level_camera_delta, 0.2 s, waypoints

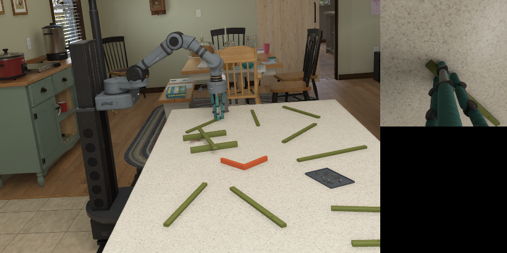R 103 615 2340, 0 100 0, 78 0 -63, 27. Base. Camera 631, -2 27 96, 100 8 0

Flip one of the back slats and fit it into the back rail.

R502489501500500500473
